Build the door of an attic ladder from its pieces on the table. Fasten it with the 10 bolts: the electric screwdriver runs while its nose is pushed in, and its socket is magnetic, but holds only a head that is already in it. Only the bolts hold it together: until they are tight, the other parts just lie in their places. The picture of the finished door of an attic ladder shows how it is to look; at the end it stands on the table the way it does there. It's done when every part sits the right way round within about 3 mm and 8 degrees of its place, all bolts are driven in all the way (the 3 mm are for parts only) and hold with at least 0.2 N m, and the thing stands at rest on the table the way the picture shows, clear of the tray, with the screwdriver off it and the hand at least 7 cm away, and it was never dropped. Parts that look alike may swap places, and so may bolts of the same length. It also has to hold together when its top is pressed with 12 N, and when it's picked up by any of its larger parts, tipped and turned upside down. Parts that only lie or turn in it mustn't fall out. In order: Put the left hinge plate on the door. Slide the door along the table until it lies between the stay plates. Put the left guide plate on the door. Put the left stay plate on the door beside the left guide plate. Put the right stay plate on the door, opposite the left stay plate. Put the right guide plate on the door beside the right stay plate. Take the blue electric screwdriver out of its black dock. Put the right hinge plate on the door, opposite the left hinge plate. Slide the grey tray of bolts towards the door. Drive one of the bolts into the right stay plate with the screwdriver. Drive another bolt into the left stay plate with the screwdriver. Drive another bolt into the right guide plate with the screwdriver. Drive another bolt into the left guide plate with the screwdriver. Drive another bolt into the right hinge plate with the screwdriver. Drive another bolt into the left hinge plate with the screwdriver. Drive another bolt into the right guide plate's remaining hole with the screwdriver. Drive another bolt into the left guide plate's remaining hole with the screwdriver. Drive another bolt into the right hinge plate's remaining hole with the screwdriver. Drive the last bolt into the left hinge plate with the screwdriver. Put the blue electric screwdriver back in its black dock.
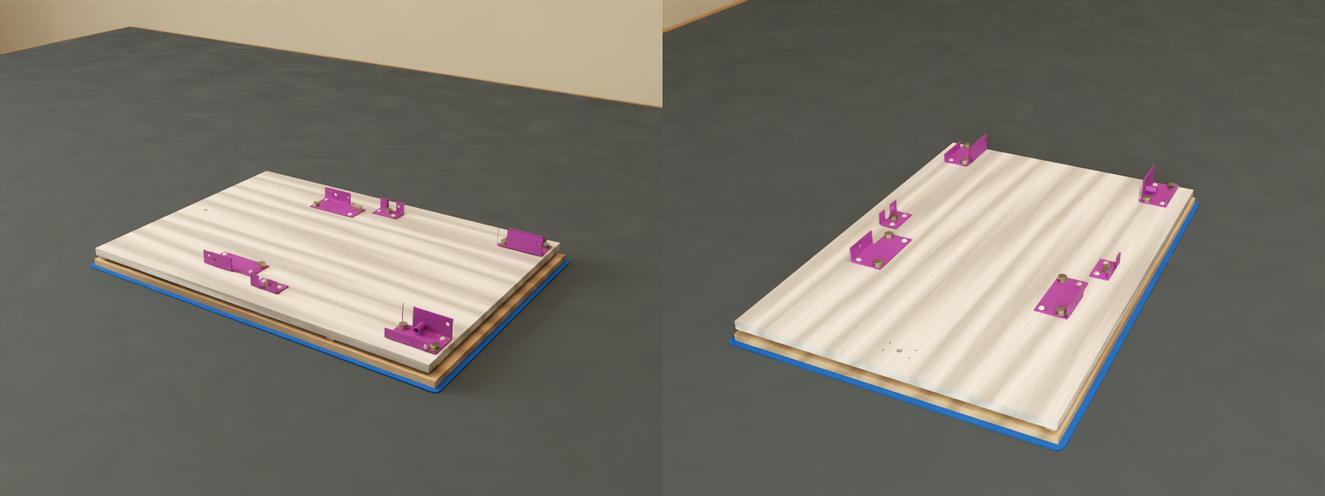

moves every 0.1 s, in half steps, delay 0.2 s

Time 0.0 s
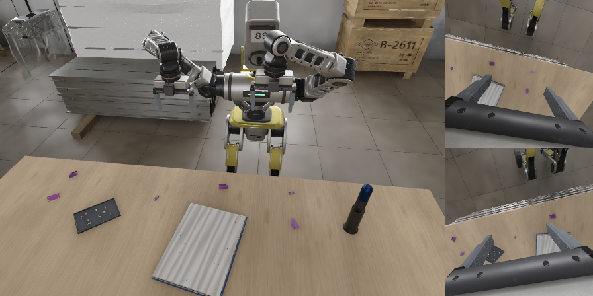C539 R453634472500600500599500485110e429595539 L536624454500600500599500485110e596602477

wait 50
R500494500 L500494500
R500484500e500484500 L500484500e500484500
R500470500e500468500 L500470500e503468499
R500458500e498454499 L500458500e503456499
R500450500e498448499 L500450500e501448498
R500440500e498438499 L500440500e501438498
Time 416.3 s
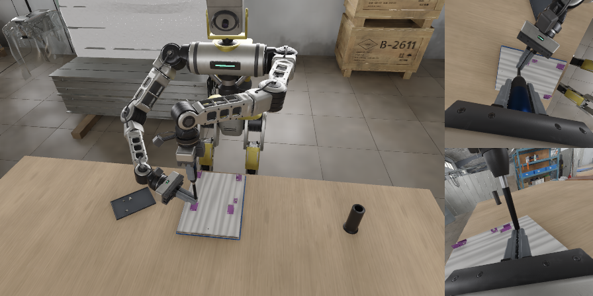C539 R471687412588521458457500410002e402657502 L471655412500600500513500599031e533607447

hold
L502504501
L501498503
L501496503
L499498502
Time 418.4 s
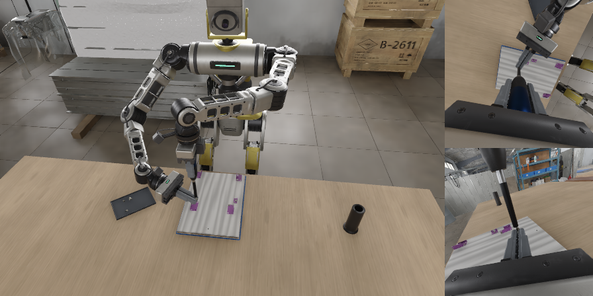C539 R471686412588520458457499410002e402657501 L471652412500600500513500599031e534605447

hold
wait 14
R497500501
R479502508
R457502518503500503500
R434506526506498522500
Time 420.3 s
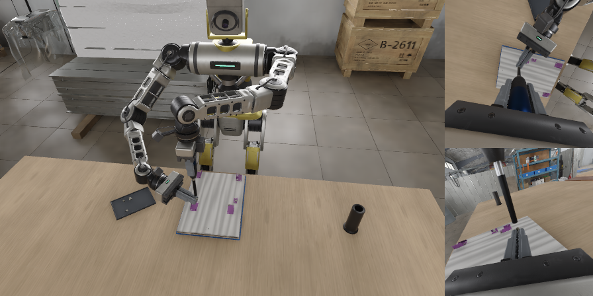C539 R471686412588520458457500410002e402657502 L471651412500600500513500599031e533604447

R418508528510496546500 L500498500
R414512528515492565500
R414514528520488579500
R410518526522486584500
R406518525524486585500
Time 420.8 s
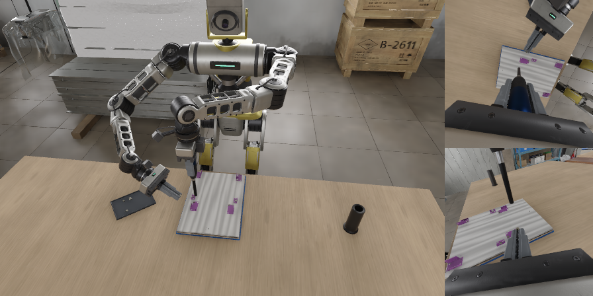C539 R454688418579548462460494408002e389644505 L471651412500600500513500599031e533604447

R406514525528484582500
R408510525528482580500e517444451
R415518524528484571500
R428528521523486558500
R457540514515492535500
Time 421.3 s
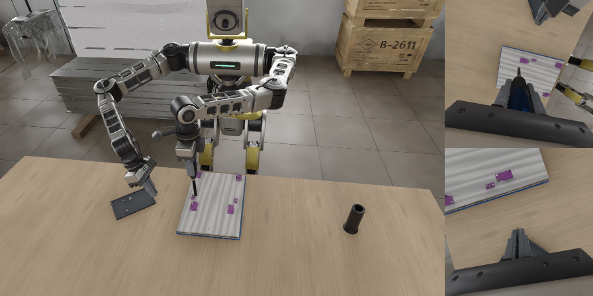C539 R430692425527596488479493402002e386624496 L471651412500600500513500599031e533604447

R482544505
R497542503
R499530502
R502516501
hold
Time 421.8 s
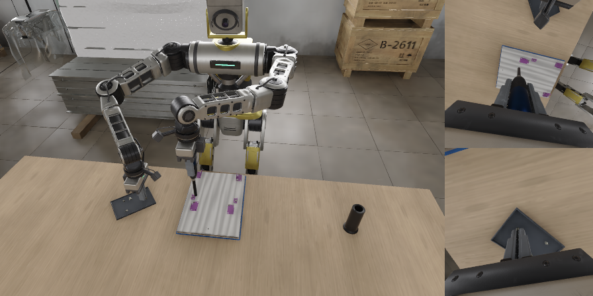C539 R419701428500600500486500401002e390624490 L471651412500600500513500599031e534604447

hold
hold
hold
R500500500500500500514
R500500500500500500507
R500500500500500500497
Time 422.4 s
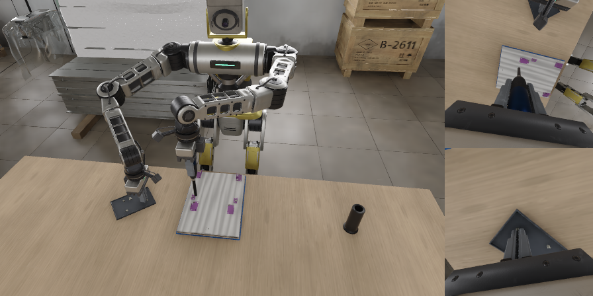C539 R419703428500600500487500401003e391625490 L471651412500600500513500599031e534604447

hold
R500500500500500500497
hold
hold
hold
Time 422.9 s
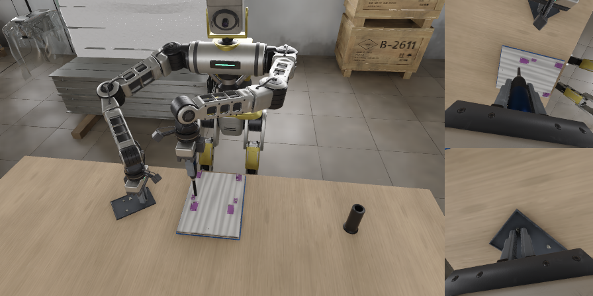C539 R419704428500600500486500401010e391625490 L471651412500600500513500599031e533604447

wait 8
R500496500
R500478500
R494456498500496500500
R476446481500478500500
R453450462500454500500
R436470446500434500500
R432494442500424500500
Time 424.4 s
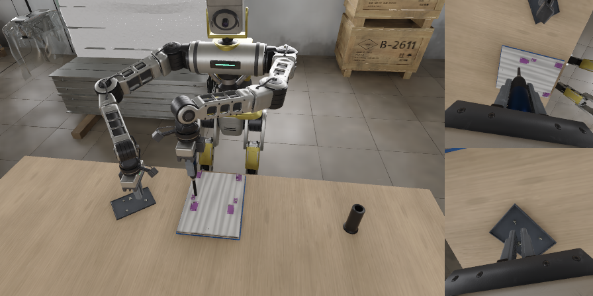C539 R415695426500600500498500400010e389622491 L471651412500600500513500599031e533604447

R447518455500444500500
R471530476500474500500
R489524491
R497508497499500502500
hold
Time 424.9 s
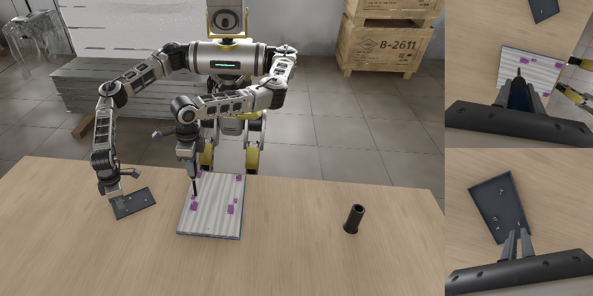C539 R403696415500600500541500409010e395623485 L471651412500600500513500599031e534604447

hold
hold
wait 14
R500504500
R500516500
R502528501
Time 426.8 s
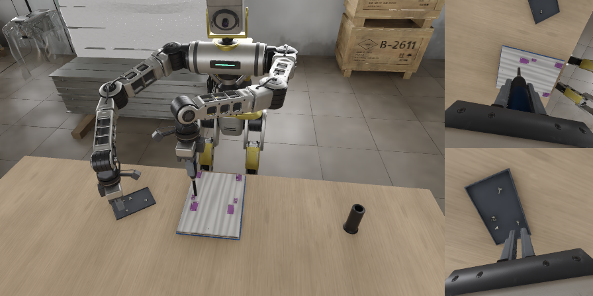C539 R403697415500600500540500409010e396623484 L471651412500600500513500599031e533604447

R504528502
R502524501
R500520500
R500518500
R500510500
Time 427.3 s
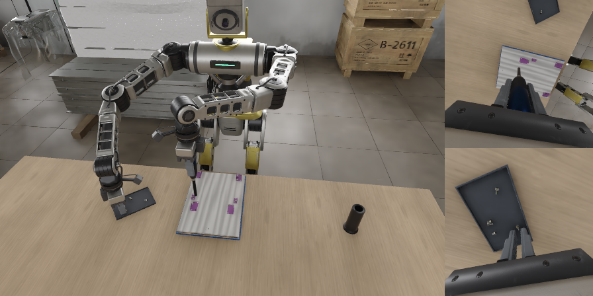C539 R403703415500600500540500409010e397626484 L471651412500600500513500599031e534604447

hold
hold
hold
hold
hold
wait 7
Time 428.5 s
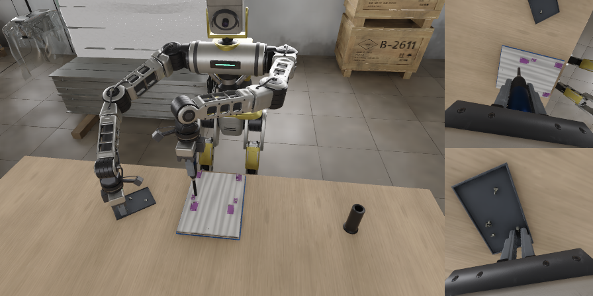C539 R403704415500600500540500409010e398627483 L471651412500600500513500599031e534604447

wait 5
R500504500500500500497
hold
R500504500500500500497
hold
hold
hold
hold
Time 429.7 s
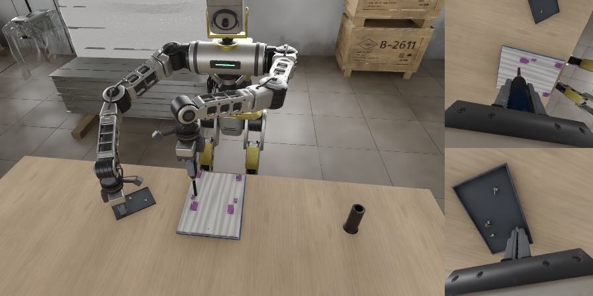C539 R403704415500600500540500409002e398627483 L471651412500600500513500599031e534604447

R499504502500500500508
hold
hold
R500496500502500501508
R502478501
R511454500497502497500
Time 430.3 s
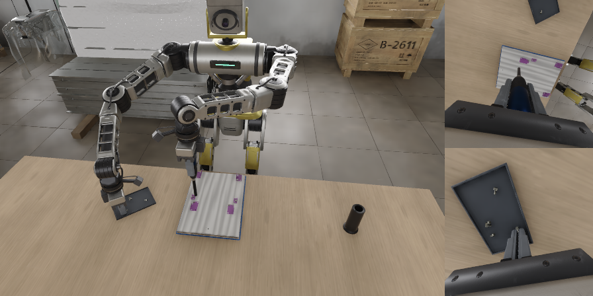C539 R403704415500600500541500409002e398627483 L471651412500600500513500599031e534604447

R526436500494508489500
R555444498489518469500
R592468494483534444500
R615488498481544424500
R623488499483546414500
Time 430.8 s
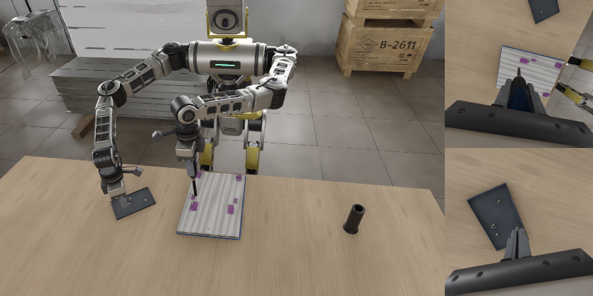C539 R409693415510599495534492406002e393623487 L471651412500600500513500599031e533604447

R624484502490544408500
R623484503495538406500
R619482502500534404500e516582539
R617480501504528401500
R607484499505520413500
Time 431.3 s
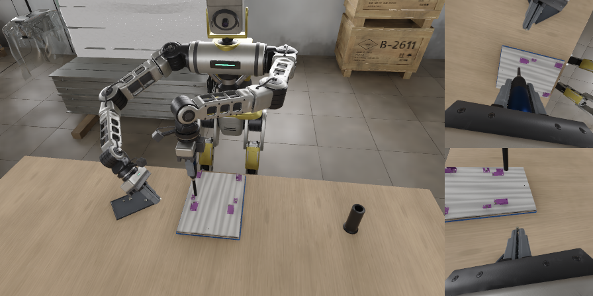C539 R441689414568566469481475405002e388636500 L471651412500600500513500599031e534604447

R593494492504512436500
R575500487502506461500
R555506485
R531506489
R513502495
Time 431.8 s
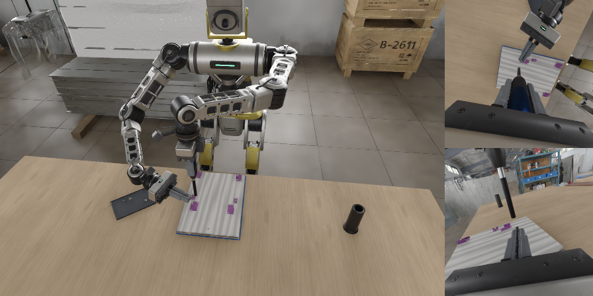C539 R467686413590513458457499410002e401657503 L471651412500600500513500599031e533604447

hold
R500502500
hold
hold
hold
hold
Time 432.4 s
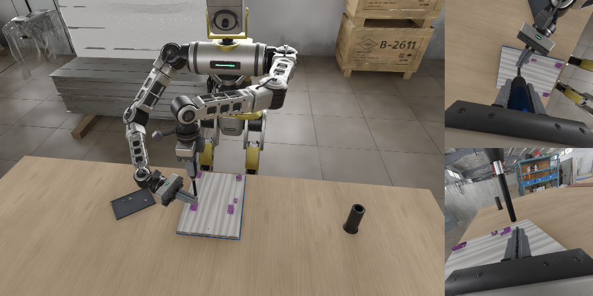C539 R471687411590512457457500410002e404659501 L471651412500600500513500599031e533604447

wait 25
L498504499
L499510497
L499512497
R500498500 L500510500
L500510500
L500510500
L500512500
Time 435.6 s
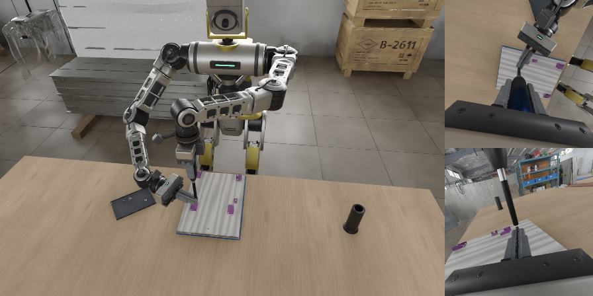C539 R471687411590512457457500410002e404659501 L471653412500600500513500599031e533605447

L500514500
L500514500
R500494500499500497508 L500514500
hold
hold
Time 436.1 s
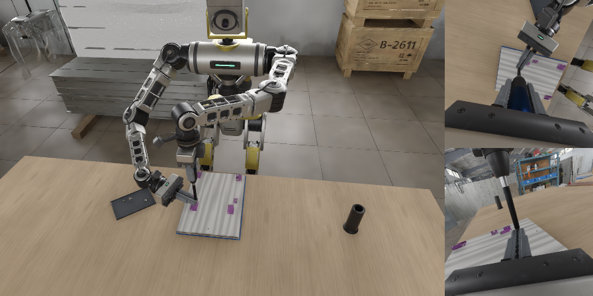C539 R471688411589513457457500410002e404658501 L471656411500600500513500599031e533607447

L500504500
L499498502
L499496502
L500498500
L500500500
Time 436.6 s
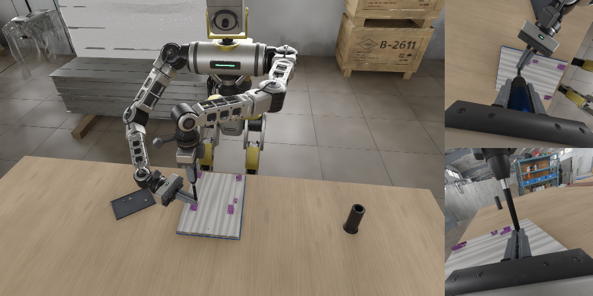C539 R471687411589512457457500410003e404659501 L471656411500600500513500599031e533607447

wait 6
R500500500500500500514
R500500500500500500511
hold
hold
hold
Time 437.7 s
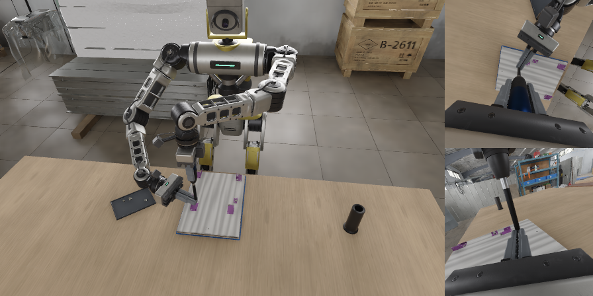C539 R471687411590512457457500410002e404659501 L471655411500600500513500599031e533607447

L500498500
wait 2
L500496500
L500490500
L500484500
L500478500
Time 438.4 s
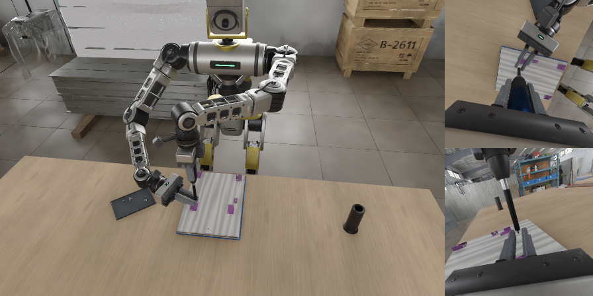C539 R471687411590512457457500410013e404659501 L471655411500600500513500599031e533607447

L500478500
hold
hold
hold
L500498500
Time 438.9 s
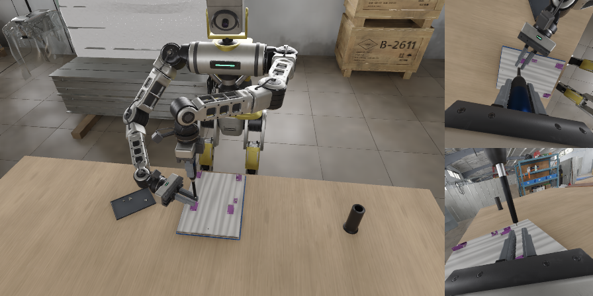C539 R471687411590512457457500410013e404659501 L471651411500600500513500599031e533604447

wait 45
L499498502
R489500506 L499498517
R471498516 L498498539
R448500525504500511500 L500500565
R428504530508498527500 L499500591
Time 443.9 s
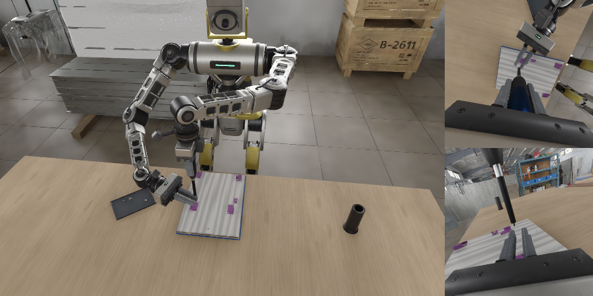C539 R469687412590512457457500410013e404659502 L471651414500600500513500599031e533604447

R417512529514496552500 L499502607
R416518529522494575500 L499502613
R412518527527492588500 L498504610
R407514527530490592500 L497506608
R403512528533488591500 L498530584
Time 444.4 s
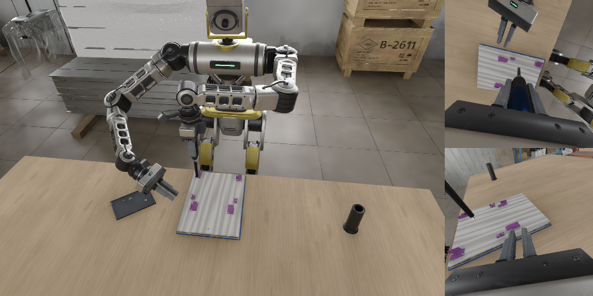C539 R450690420576554464461494408013e388643506 L471652439500600499513501599031e542606445

R402512525534488591500e512426447 L498560554
R407512523533488584500 L499566523
R417512521530488572500 L499552508
R440518517522492549500 L497530501
R470524509
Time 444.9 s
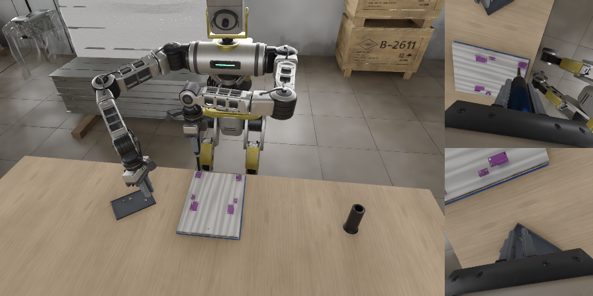C539 R425693427515599492476496403013e386620495 L470664454500600500513500599031e542612445

R489522504
hold
R502502501
hold
hold
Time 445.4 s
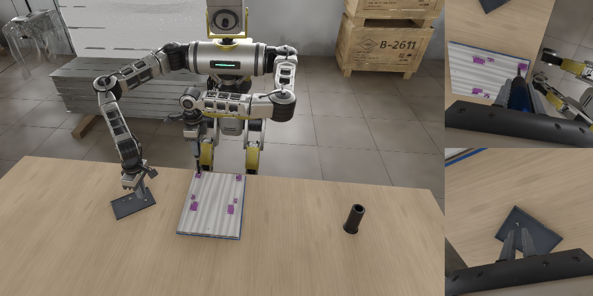C539 R418697428500600500478500402013e389620491 L470666455500600500513500599031e542614445

hold
hold
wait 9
R500504500500498500497 L500500500
R500516500500494500496 L500506500
R499526502500490500500 L498512499
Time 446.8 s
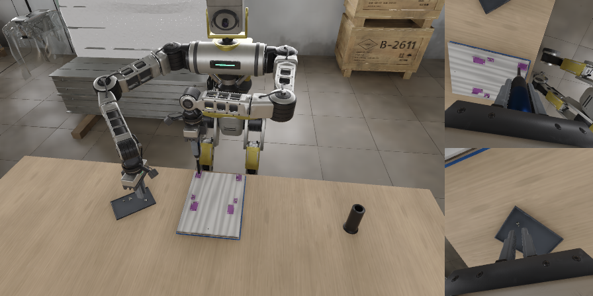C539 R418697429500600500478500402011e389620491 L470666455500600500513500599031e542614445

R497528501500490500500 L498512499
R498524499 L498510499
R501520498 L500508500
R500516500 L500506500
L500506500
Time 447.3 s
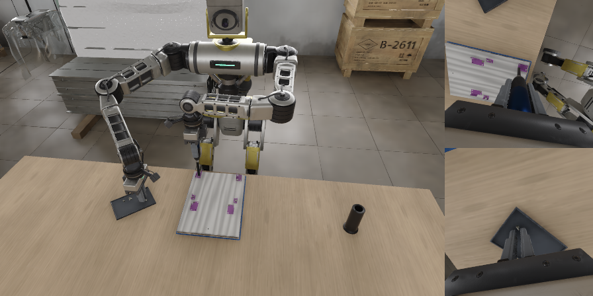C539 R418703428500600500485500401009e390622490 L470669454500600500513500599031e541616445

L501506498
L501508498
hold
L500506500
L500506500
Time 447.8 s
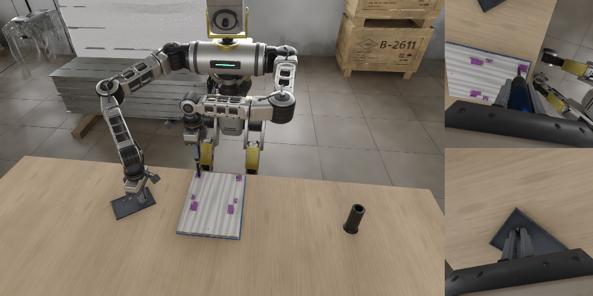C539 R418704428500600500485500401009e390623490 L470670454500600500513500599031e541616446

hold
hold
hold
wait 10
R500502500502500501497
L500504500
